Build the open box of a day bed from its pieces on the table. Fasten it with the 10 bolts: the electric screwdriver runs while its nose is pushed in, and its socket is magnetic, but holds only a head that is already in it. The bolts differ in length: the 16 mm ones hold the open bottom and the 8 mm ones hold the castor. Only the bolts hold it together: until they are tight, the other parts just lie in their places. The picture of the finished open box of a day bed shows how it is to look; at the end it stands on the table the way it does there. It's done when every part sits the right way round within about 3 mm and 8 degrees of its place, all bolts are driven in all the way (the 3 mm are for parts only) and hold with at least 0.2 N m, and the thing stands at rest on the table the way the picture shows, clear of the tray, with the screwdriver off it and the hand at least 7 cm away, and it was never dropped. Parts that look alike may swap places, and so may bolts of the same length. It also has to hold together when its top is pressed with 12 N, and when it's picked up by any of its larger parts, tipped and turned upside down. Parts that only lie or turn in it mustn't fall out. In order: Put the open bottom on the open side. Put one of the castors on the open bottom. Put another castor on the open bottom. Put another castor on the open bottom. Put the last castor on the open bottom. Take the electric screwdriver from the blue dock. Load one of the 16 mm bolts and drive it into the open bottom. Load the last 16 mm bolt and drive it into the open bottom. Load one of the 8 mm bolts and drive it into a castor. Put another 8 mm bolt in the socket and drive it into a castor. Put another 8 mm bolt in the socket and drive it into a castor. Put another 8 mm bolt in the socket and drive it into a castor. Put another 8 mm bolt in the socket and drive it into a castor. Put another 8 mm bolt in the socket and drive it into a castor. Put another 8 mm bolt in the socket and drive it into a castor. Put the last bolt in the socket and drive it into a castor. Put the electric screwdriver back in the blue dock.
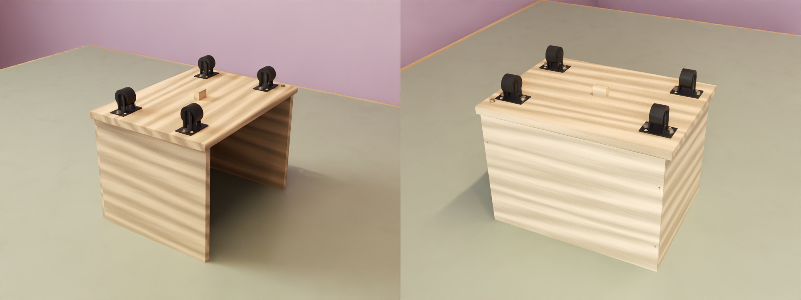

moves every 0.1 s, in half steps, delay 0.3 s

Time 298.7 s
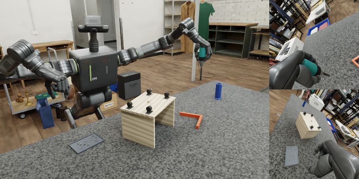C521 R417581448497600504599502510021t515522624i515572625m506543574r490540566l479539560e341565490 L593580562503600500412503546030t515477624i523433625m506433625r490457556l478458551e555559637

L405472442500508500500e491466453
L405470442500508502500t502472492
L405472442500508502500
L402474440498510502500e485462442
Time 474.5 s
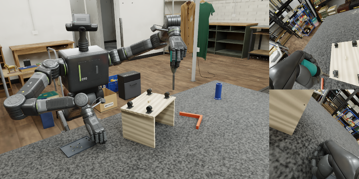C521 R450650462502600505564502423002t518535607i518559608m507544574r490540566l478540559e356603473 L548572504499600498492502600029t514479624i524436625m506435625r490457556l478458551e537549593

R498500500
hold
hold
hold
hold
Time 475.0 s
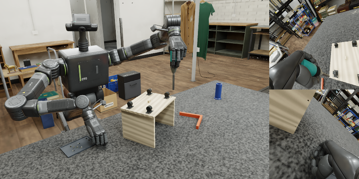C521 R450653462502600505564502424002t518535607i519559608m507544574r490540566l478540559e357604473 L548572504499600498492502600029t514479624i524436625m506435625r490457556l478458551e537549593

R498500498i499500501
hold
R498498498t500502500i500498501
Rt500504500i501495501
Rt500504500
Rt500503500i501495500 Lt501472492
Rt500502500i500496500
Rt500501500i500499500
Rt500501498i500498498m500500499r500500499 Lt502472492
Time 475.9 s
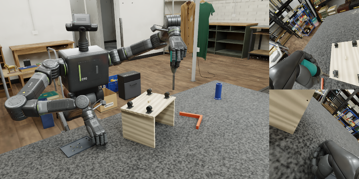C521 R450653462502600504564502423000t518538607i519555608m507544574r490540566l478540559e357604473 L548572504499600498492502600029t514479624i524436625m506435625r490457556l478458551e537549593

Rt500502498i500497498m500500497r500500497l500500498
Rt500503498
R498494502m500500497r500500497l501500497
R498490502m500500497r500500497
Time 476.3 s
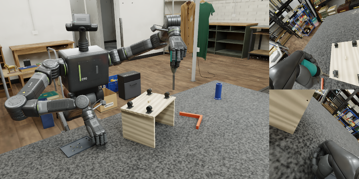C521 R450653462502600505564502423000t518539607i519553608m507544574r490540566l478540559e357604473 L548572504499600498492502600029t514479624i524436625m506435625r490457556l478458551e537549593

R498482502m500500497l500501498
R500476500i501497498m500500497r500501498l500501498
R500478500m500500497r500501498
hold
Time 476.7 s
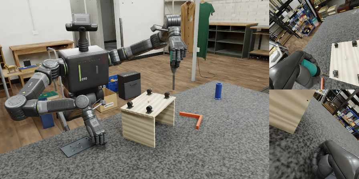C521 R450652462502600505564502423000t517539606i519552608m507544570r490540562l479540556e357604473 L548572504499600498492502600029t514479624i524436625m506435625r490457556l478458551e537549593

Rr500501499l500500499
hold
hold
hold
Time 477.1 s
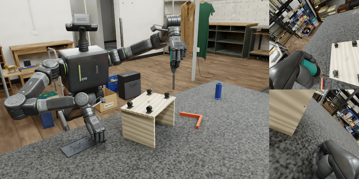C521 R450649462502600505564502423000t517539606i520552608m507544567r490541560l479541554e357602472 L548572504499600498492502600029t514479624i524436625m506435625r490457556l478458551e537549593

hold
Lt503472492
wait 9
Rt501502499
hold
hold
hold
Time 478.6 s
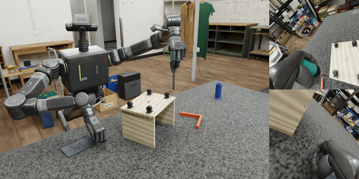C521 R450649462502600505564502423000t517539606i520552608m507544566r490542559l479541553e357602472 L548572504499600498492502600029t514479624i524436625m506435625r490457556l478458551e537549593

hold
hold
hold
hold
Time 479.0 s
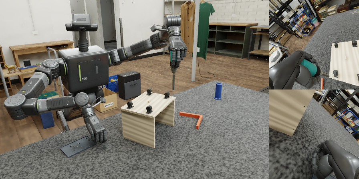C521 R450649462502600505564502423000t518539606i520552608m507544566r490542559l479541553e357602472 L548572504499600498492502600029t514479624i524436625m506435625r490457556l478458551e537549593

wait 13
L496494501
R498488502502502502500 L483490496500506500500
R498476502508508500500 L463484490500516500500e493490485
R502462500522520499500 L429478477500528500500
R505456497539534499500 L402474465500538500500
R508458498551546501500 L396478464500540500500
R510460500556552502500e540496487 L411480471500534500500e478490458
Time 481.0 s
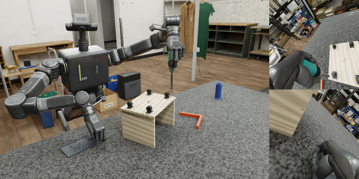C521 R450647462502600508562505422000t518539606i520552608m507544566r490542559l479541553e357601472 L545571503499600498498502600029t514479624i524436625m506435625r490457556l478458551e536549592

R507462503556556504500 L427480478500528500500
R507460505555556506500 L430480481500528500500
R507458503553556508500 L430476481498528500500
R505462505554558510500 L429480483498528500500i497514496
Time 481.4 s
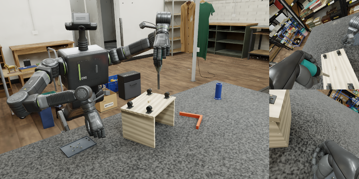C521 R452639464509592539536533413000t518539606i520552608m507544566r490542559l479541553e363598471 L528568495499600499522502598029t514479624i524436625m506435625r490457556l478458551e533546584

R504466507552558513500 L432482482500526500500e473490461
R504464507550560513500 L432482479500526500500
R504466507549558516500 L434480478500526500500i498514495
R502468508549558518500e518482496 L432482481500528500500
